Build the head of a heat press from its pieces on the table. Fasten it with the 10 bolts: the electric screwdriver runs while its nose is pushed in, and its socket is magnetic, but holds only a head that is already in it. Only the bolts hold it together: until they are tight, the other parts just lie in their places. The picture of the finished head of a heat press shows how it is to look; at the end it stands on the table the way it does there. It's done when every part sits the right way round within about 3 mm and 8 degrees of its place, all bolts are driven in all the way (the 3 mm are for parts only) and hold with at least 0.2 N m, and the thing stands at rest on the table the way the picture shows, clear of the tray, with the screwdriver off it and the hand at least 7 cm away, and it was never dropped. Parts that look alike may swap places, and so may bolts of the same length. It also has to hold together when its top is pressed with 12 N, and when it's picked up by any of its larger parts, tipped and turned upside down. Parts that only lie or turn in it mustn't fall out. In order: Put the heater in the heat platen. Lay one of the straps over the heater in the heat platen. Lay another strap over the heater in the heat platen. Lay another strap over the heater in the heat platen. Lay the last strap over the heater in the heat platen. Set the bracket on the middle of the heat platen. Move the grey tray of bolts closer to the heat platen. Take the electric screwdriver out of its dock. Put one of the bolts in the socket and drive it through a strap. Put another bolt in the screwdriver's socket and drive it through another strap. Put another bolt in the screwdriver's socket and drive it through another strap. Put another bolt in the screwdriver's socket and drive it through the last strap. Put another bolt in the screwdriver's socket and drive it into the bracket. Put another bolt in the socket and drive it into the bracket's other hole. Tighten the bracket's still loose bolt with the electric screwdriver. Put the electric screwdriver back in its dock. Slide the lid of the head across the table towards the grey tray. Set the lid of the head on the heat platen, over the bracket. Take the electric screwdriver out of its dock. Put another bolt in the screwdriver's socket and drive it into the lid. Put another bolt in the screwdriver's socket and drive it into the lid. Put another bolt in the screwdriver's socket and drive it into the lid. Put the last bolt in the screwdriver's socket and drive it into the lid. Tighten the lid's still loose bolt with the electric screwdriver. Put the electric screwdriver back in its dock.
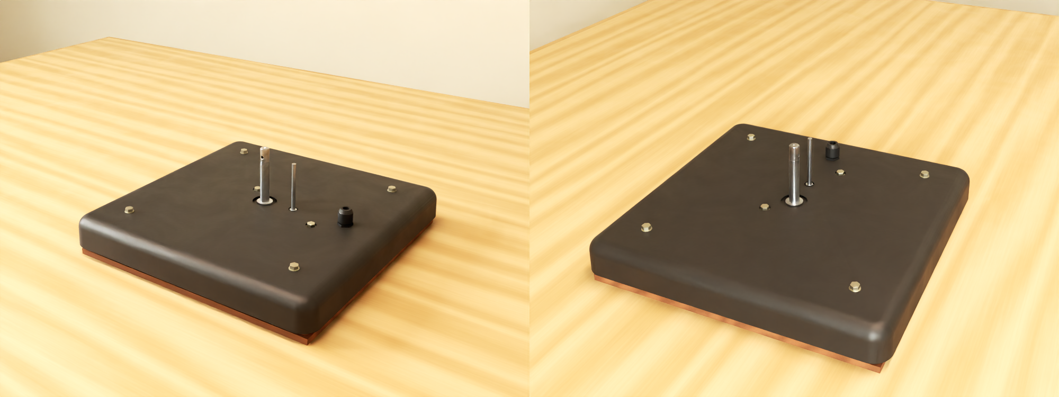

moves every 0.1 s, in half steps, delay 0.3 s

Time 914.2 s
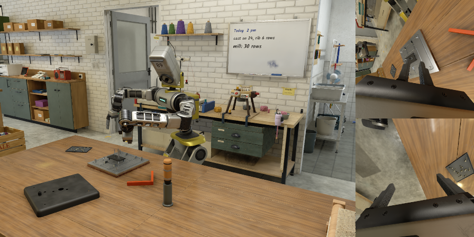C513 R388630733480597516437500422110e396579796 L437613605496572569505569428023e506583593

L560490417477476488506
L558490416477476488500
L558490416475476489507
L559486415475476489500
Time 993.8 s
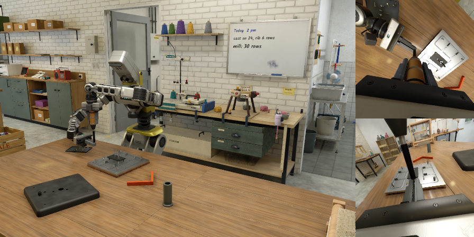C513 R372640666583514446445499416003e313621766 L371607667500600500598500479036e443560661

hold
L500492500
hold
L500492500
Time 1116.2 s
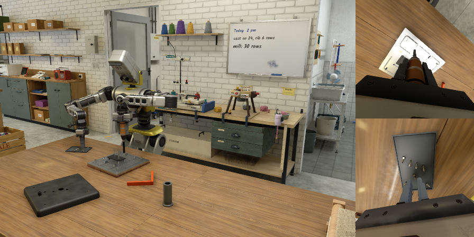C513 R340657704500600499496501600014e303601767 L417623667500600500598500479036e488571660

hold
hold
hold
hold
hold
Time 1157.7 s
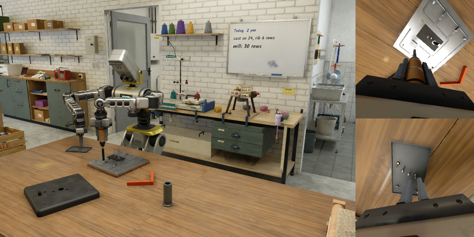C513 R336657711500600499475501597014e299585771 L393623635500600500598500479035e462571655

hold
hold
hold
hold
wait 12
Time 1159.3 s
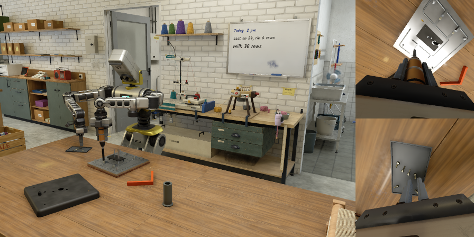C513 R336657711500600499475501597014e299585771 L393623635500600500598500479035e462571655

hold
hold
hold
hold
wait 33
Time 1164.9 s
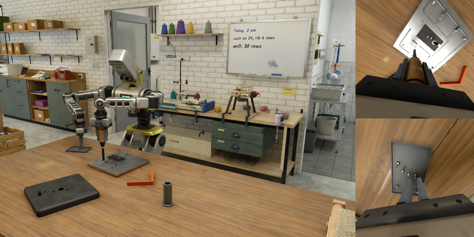C513 R336657711500600499475501597014e299585771 L393623635500600500598500479035e462571655

hold
R500504500500502500503 L500498500
R501518502500504500500 L499500498
R501528502500504500495 L498502496
R499526503 L499504498
R498518501e501502497 L500504500
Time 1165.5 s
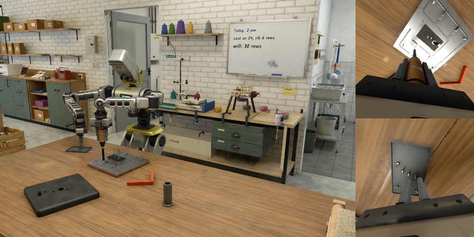C513 R336658711500600499476501597017e299585771 L393623635500600500598500479035e462571655

L500504500
R500502500500500500489 L501502497
L501500497
L499500498
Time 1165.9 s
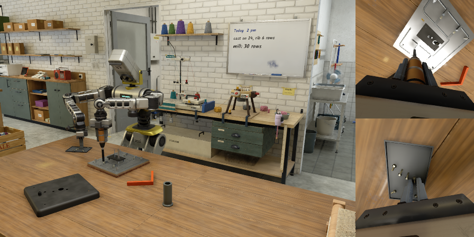C513 R336663711500600499478500597011e299587771 L392624635500600500598500479035e461572655

L499500498
L502500499
L503500501
L502500504
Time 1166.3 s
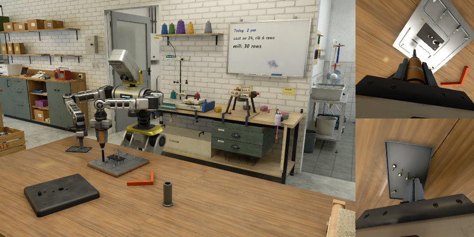C513 R336663711500600499478500597003e299587770 L393625634500600500598500479035e461572655

hold
L499500503
hold
L496500502
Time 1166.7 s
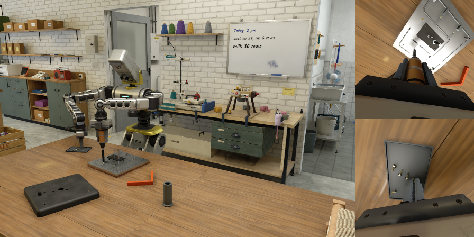C513 R336663711500600499478500597003e299587770 L393625635500600500598500479035e462572655

hold
L497502499
L501502497
hold
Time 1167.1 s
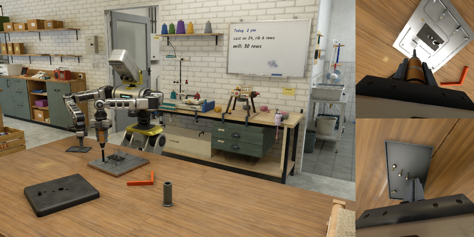C513 R336663711500600500478500597003e299587770 L392625635501600500598499479035e461572655

L502498499
hold
hold
hold
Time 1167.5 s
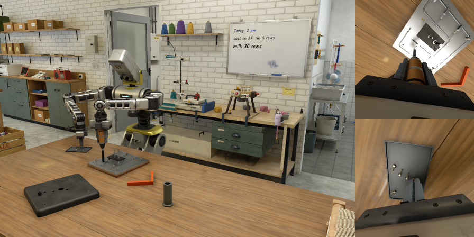C513 R336663711500600500478500597003e299587770 L392626635500600500598500479035e461573655

hold
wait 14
R500494500 L500500500
R502476499 L500504500
R503458497496498502500 L501506502
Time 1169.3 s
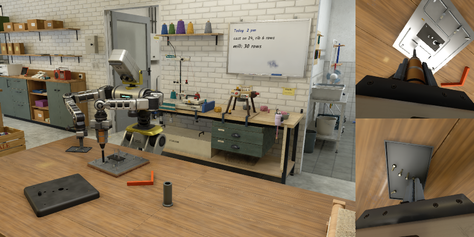C513 R336663711500600500478500597003e299587770 L393626634500600501598500479035e462573655

R503448492493492503500 L503506501
R506452484486486504500 L502506499
R511472475481480506500 L502508499499500498500
R516490471475476509500 L500512500
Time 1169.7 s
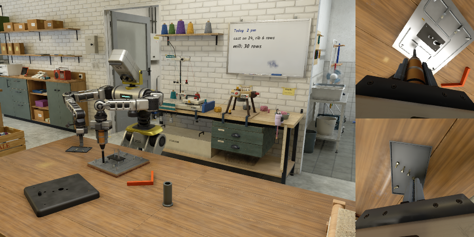C513 R336656711499600497476502597003e299585771 L392627635500600500598500479035e462573655

R517494470474474510500
R516494473475474509500 L502510499
R518494472475474509500
R518494472475474509500
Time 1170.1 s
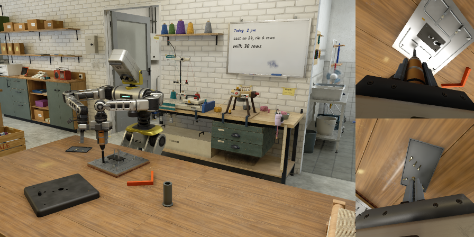C513 R339651706495598481460515591003e298583772 L392627635500600500598500479035e462574655

R518496472475474509500 L502510499
R518496472475476509500e500502500
R520494471475476509500 Le500498500
R520492471475474509500
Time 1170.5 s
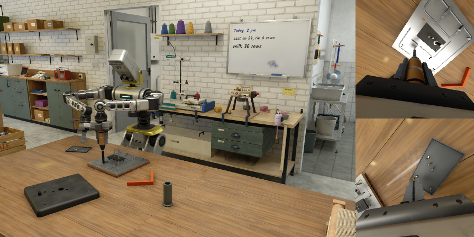C513 R343649699494592462442528576003e298584772 L392628635500600500598500479035e462574655

R521494473475474509500 L501510497
R521494473474474510500
R520492471474474510500
R520492471475474509500
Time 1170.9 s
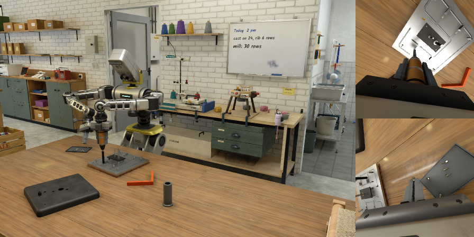C513 R347648694496584447428535560003e298584772 L392628635500600500598500479035e462573655

R521492473475474509500
R521492473475476509500 L502510499
R521494473475476509500
R521492473475474509500
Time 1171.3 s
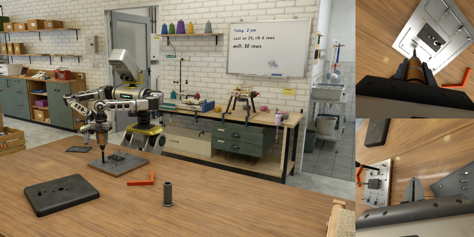C513 R352646687504571429414539534003e298588773 L392628635500600501598500479035e461573655

R522492475475474509500
R520492476475474509500 L502510499
R523492477475474509500
R523492477475474509500
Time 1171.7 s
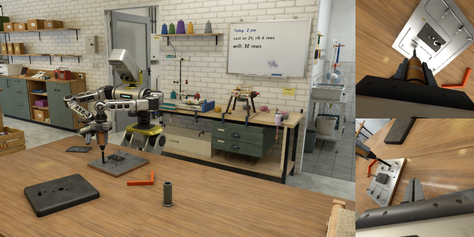C513 R357644681515557419407536509003e299592774 L392628635500600500598500479035e462573655

R521490478475474509500
R520490476475476509500
R521494478475476509500
R523494479473474508500
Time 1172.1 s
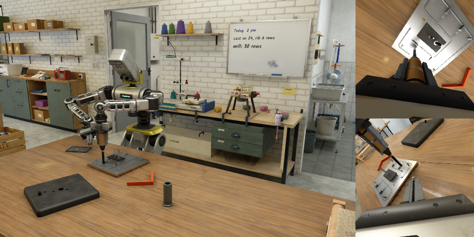C513 R362642676528543414406529484003e300596774 L392628635500600500598500479035e462573655

R523492479473474508500
R522492480475474509500 L501508497
R522492480475474509500
R522494481477478508500
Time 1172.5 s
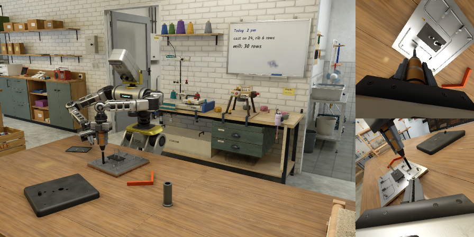C513 R367641672543528414410517461003e302604775 L392629635500600500598500480035e462574655

R518496486482482508500
R511498491487486506500
hold
R501500497
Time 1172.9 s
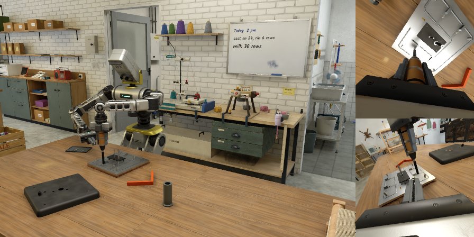C513 R372639668557516419418502443003e307614775 L392629635500600501598500479035e461574655

hold
hold
hold
hold
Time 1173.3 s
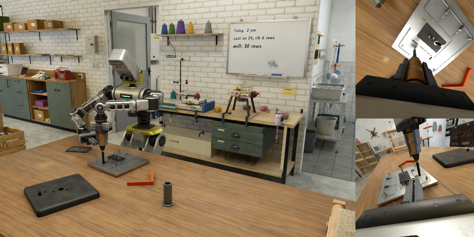C513 R373639667560514421420499439003e310618774 L392629635500600501598500479035e461574655

hold
hold
hold
hold
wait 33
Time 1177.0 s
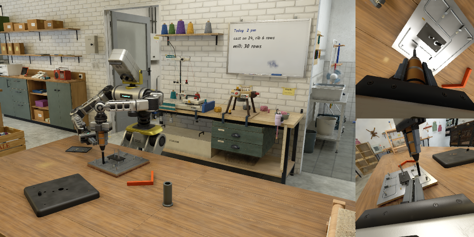C513 R373639667560514421420499439003e310617774 L392629635500600501598500479035e461574655

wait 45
L502506499
L502496499
L503482501
L502468504
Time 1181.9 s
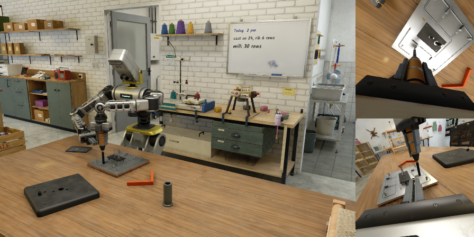C513 R373639667560514421420499439003e310617774 L392629635500600500598500479035e461574655

L498448510
L479446531
L464450551
L458450564
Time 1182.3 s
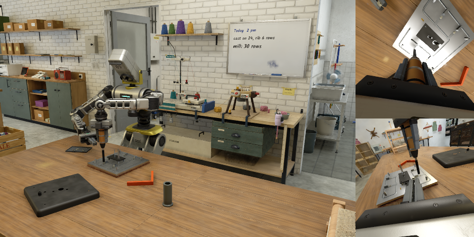C513 R373639666560514421420499439003e310617774 L393624635500600500598500479035e462572655

L458452569e466470508
L458452569
L458452569
L461452565
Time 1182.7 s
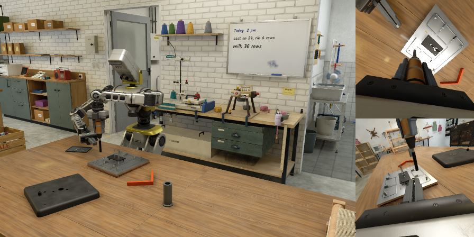C513 R373639666560514421420499439003e310617774 L385613647501600500598499479035e457567656

L463456560
L471466548
L481476532
L492488517
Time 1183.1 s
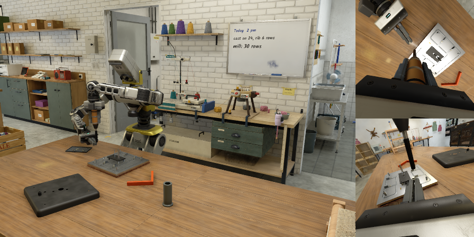C513 R373639666560514421420499439003e309617774 L377604660501600500598499479035e448561659

hold
L500498500
hold
hold
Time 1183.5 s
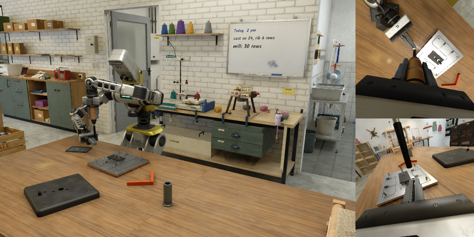C513 R373639666560514421420499439003e309617774 L373598668501600500598499479035e443558661

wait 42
L498506501
L498516501
L498522501
L498522501
L500516500
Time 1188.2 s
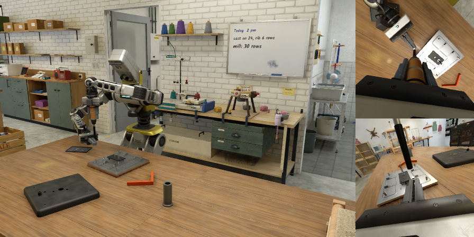C513 R373639666560514421420499439003e309617774 L372600668501600500598499479035e443559661

L500510500e504498498
L500506500
L500506500
L500506500
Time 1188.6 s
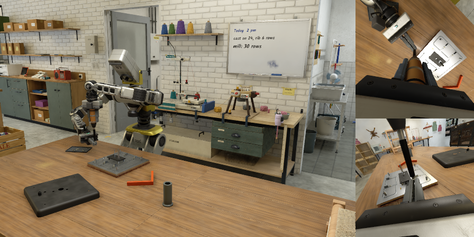C513 R373639666560514421420499439003e309617774 L372604668501600500598500479035e443561660

L500506500
L501508502
R500494500 L501508502
L500508500
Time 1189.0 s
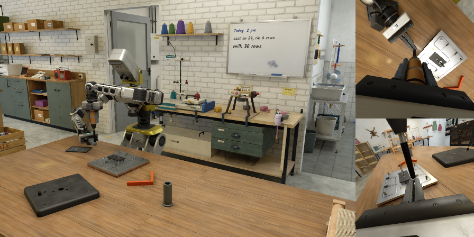C513 R373639667560515421420499439003e310617774 L372606668500600500598500479035e443561660

hold
hold
hold
hold
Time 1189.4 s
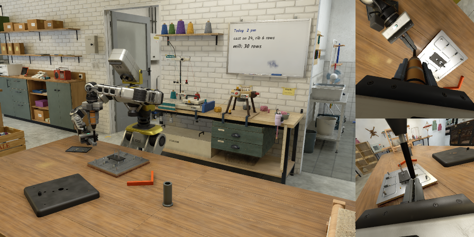C513 R373640667560515421420499440003e310617774 L372606668500600500598500479035e443561660

hold
hold
hold
hold
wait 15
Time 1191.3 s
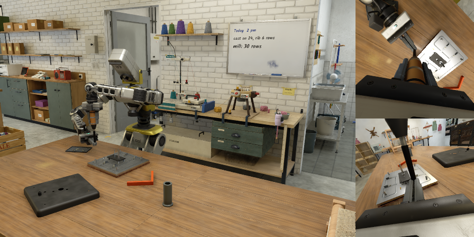C513 R373639667560515421420499439002e310617774 L372607668500600500598500479035e443561660

hold
hold
hold
hold
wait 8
